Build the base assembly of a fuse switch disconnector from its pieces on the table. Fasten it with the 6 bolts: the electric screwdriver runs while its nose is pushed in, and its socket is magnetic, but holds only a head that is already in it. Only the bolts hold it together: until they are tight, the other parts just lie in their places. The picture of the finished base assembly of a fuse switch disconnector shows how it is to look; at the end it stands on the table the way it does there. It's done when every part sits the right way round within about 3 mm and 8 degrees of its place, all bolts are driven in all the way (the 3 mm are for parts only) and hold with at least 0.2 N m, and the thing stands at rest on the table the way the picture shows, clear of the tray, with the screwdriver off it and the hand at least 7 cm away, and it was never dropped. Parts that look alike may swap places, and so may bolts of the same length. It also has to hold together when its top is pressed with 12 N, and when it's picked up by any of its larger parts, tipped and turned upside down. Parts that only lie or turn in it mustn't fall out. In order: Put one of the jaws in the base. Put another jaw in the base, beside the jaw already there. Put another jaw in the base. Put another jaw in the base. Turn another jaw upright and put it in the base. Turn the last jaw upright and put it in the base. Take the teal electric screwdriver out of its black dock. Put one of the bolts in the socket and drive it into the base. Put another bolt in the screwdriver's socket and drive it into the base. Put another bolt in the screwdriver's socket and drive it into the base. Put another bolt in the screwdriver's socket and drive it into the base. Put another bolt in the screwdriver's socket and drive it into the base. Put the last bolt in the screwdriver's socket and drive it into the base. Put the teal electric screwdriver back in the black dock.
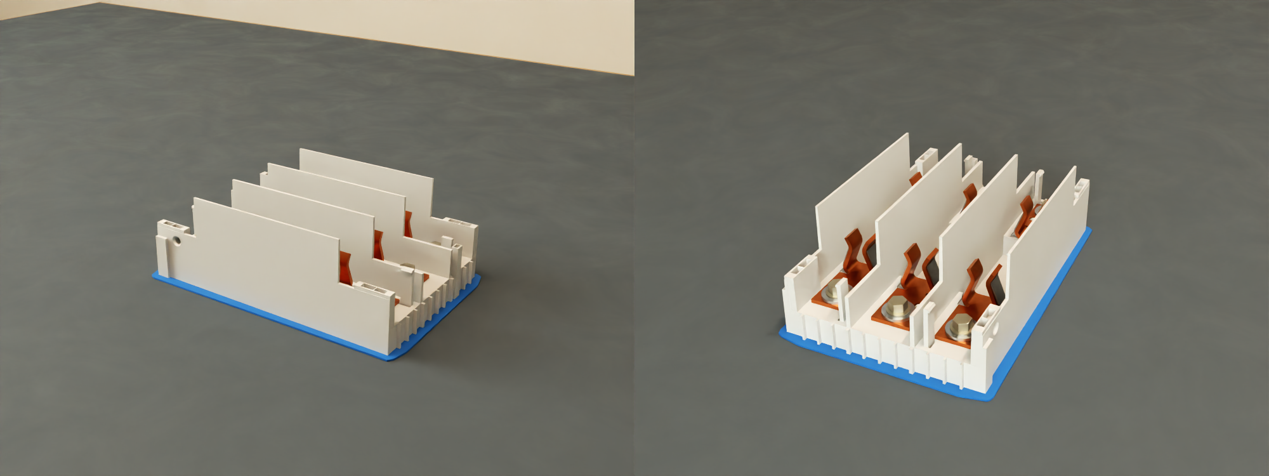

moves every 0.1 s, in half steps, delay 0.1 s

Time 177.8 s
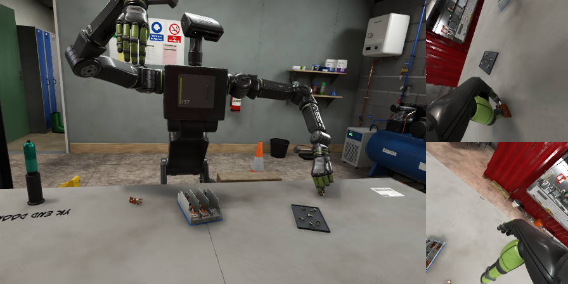C514 R451488420500600501523501403096t515488623i521606624m504606625r487607622l472604602e391489465 L614601481529594483552500585003t516467624i516443626m507455563r490457556l478458551e608512571

Lt500504500i499494500m500501504r500501504l500502504
Lm499501507r500502504l501502504
Lr500501505l500501505
Lm500500505
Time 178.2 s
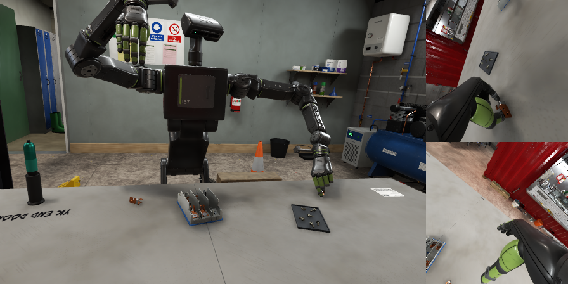C514 R451488420500600501523501403096t515488623i521606624m504606625r487607622l472604602e391489465 L614601481529594483552500585014t516473624i515433626m507456568r490459560l478461555e608512571

L498492502r500499503
L498482500m500500502r500500502
L498468500r500500501
L498458502
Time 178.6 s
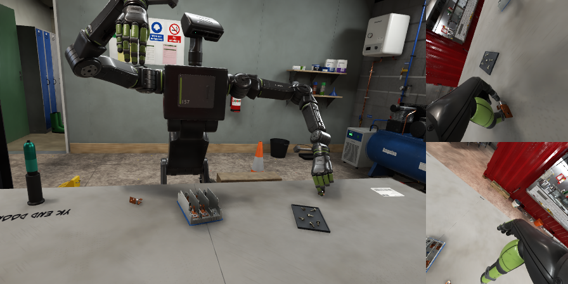C514 R451488420500600501523501403096t515488623i521606624m504606625r487607622l472604602e391489465 L614600481529594483552500585013t516473624i515433626m507456573r490460565l478461559e608511571

L498450502t499500500
L498448502
L498458502
L498470502
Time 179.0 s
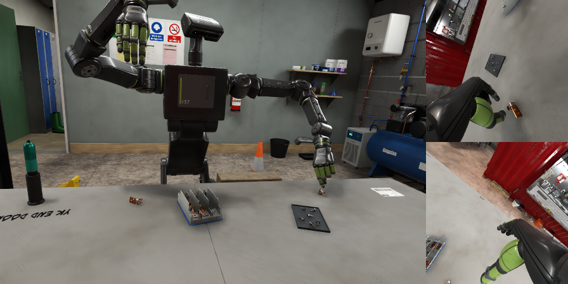C514 R451488420500600501523501403096t515488623i521606624m504606625r487607622l472604602e391489465 L614589481529594483552500585013t515473624i515433626m506457574r490460566l478461559e608505575

L498482500
hold
hold
hold
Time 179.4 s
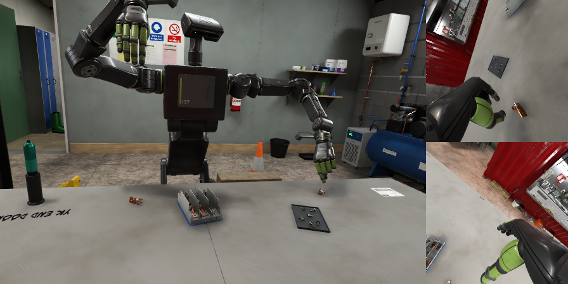C514 R451488420500600501523501403096t515488623i521606624m504606625r487607622l472604602e391489465 L614587481529594483552500585013t515473624i515433626m506457574r490460566l478461559e608505575

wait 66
L500498502504500504500
L502498500507500511500
L506500497512500519500
L511504493519500530500
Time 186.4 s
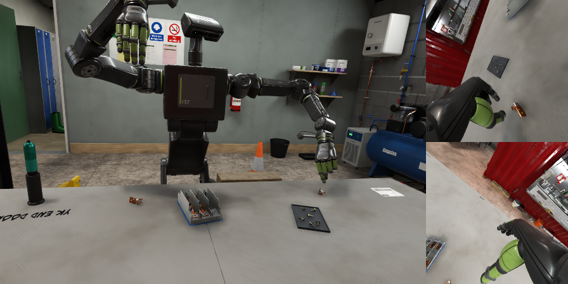C514 R451488420500600501523501403096t515488623i521606624m504606625r487607622l472604602e391489465 L614587481521597488552499585013t515473624i515433626m506457574r490460566l478461559e608507573

L515504491524500540500
L515504489528500547500
L513506491526500545500
L511504493525502538500
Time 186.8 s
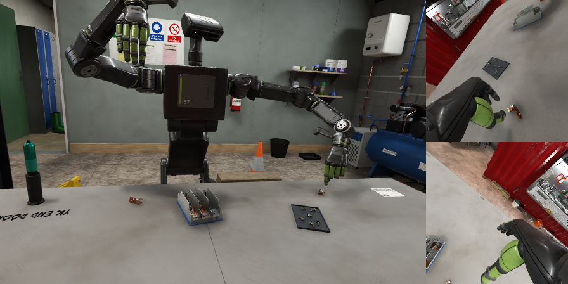C514 R451488420500600501523501403096t515488623i521606624m504606625r487607622l472604602e391489464 L616589480492600504552500585013t515473624i515433626m506457574r490460566l478461559e609515565

L508502497520502528500
L504500498512500517500
L502498502507500509500
L500498502
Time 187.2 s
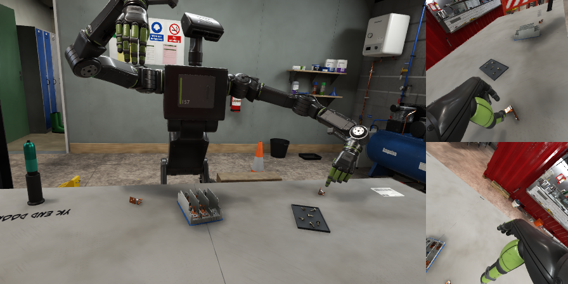C514 R451488420500600501522501403096t515488623i521606624m504606625r487607622l472604602e391489465 L618589479473595516553500585013t515473624i515433626m506457574r490460566l478461559e607523551

hold
hold
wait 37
L498498502500498500500
L496506504500494500500
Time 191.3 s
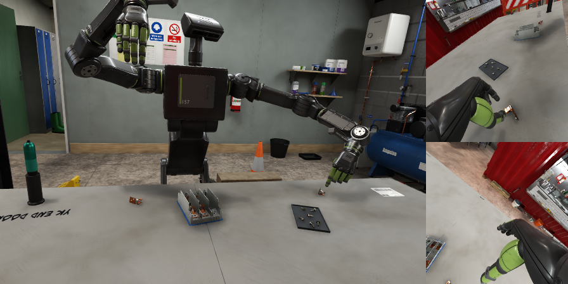C514 R451488420500600501523501403096t515488623i521606624m504606625r487607622l472604602e391489465 L618590479473595517553500585013t515473624i515433626m506457574r490460566l478461559e607524550

L493516505498492500500
L491526507498492500500
L491532507500490500500
L489530505
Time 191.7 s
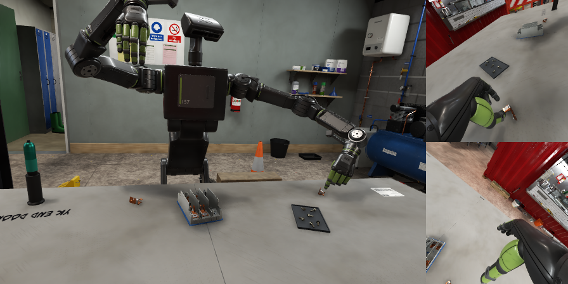C514 R451488420500600501523501403096t515488623i521606624m504606625r487607622l472604602e391489465 L617593480472595515549500587013t515473624i515433626m506457574r490460566l478461559e607524552

L490526503
L492518503
L494508501
hold
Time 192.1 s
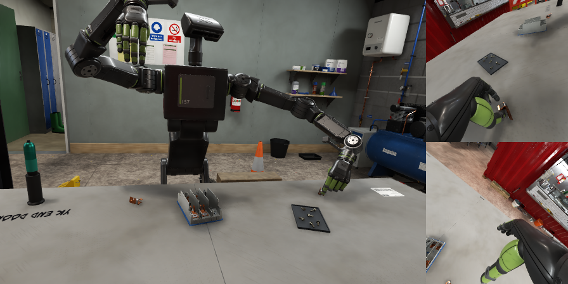C514 R451488420500600501523501403096t515488623i521606624m504606625r487607622l472604602e391489465 L615600480472595514546500589013t515473624i515433626m506457574r490460566l478461559e606526553

L496498502
hold
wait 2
L500498502
L500502502
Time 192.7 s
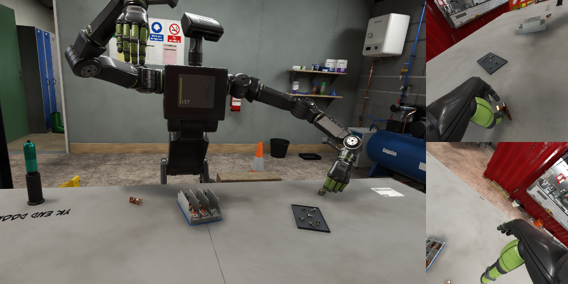C514 R451488420500600501523501403096t515488623i521606624m504606625r487607622l472604602e391489465 L615600480472595514546500589013t515473624i515433626m506457574r490460566l478461559e606527553

L498504502
L496506502
L498504502
L498502502
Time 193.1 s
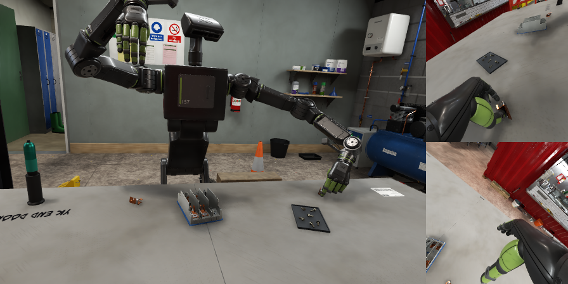C514 R451488420500600501523501403096t515488623i521606624m504606625r487607622l472604602e391489465 L615602481472595514546500589013t515473624i515433626m506457574r490460566l478461559e606527552

L498496502
hold
hold
hold
hold
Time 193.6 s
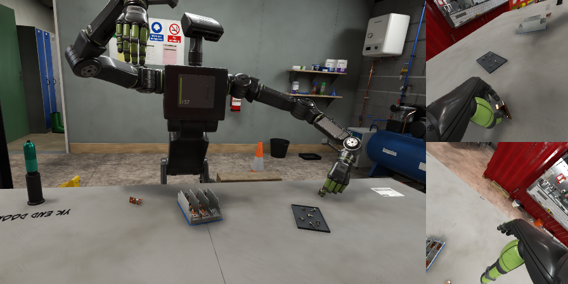C514 R451488420500600501523501403096t515488623i521606624m504606625r487607622l472604602e391489465 L615601481472595514546500589013t515473624i515433626m506457574r490460566l478461559e606527553

hold
Lt500498500i500504500
Lt500495500i500506500
Li500507500
Lt500495500i501507500
Lt500496500i501507500
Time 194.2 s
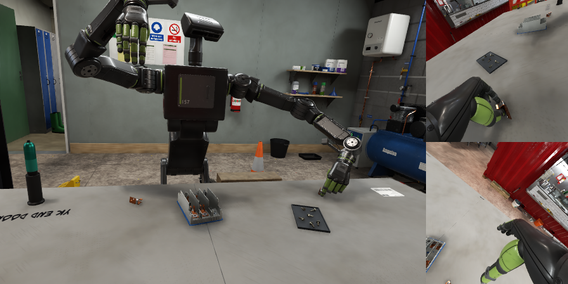C514 R451488420500600501523501403096t515488623i521606624m504606625r487607622l472604602e391489465 L615601481472595514546500589006t515469624i515440626m506457574r490460566l478461559e606527553

Lt500496500i501507500
Lt500496500i501507499
Lt500498499i500504498
Lt501494498i501508497m500500499r500500499l501500499
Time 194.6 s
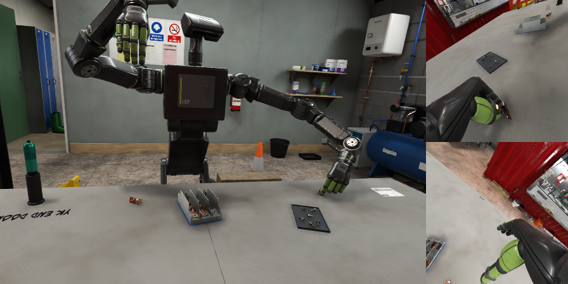C514 R451488420500600501523501403096t515488623i521606624m504606625r487607622l472604602e391489465 L615601481472595514546500589000t515466625i516445626m506457574r490460566l478461559e606527553

Lt501490497i502509497m500500497r500500497l501499497
hold
Lm500500497r500500497l501500497
Li501509497m500500497r500500497l500500498
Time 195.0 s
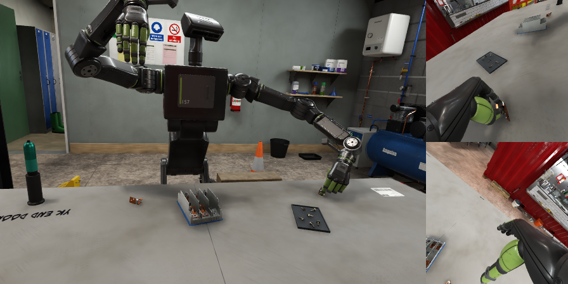C514 R451488420500600501523501403096t515488623i521606624m504606625r487607622l472604602e391489465 L615601481472595514546500589000t515465624i517446626m506456571r490460563l479460557e606527553

Lm500500497l500500498
Lm500500497r500500497l500500498
Lm500500497l500499498
Lm500500497r500499497l500499498
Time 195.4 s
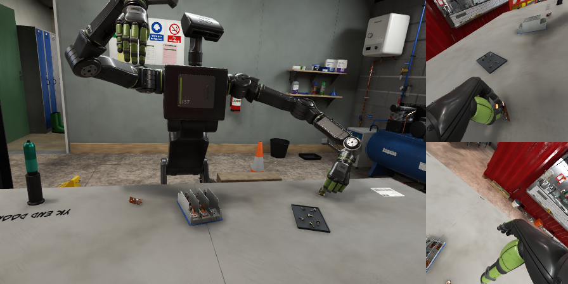C514 R451488420500600501523501403096t515488623i521606624m504606625r487607622l472604602e391489465 L615601481472595514546500589000t515465624i517446626m506456567r490460559l479460554e606527553

Lt502491497m500500497l500499498
Lm500500497r500499498
Lm500499498r500499498l500499499
L498492502t501492498l500499499
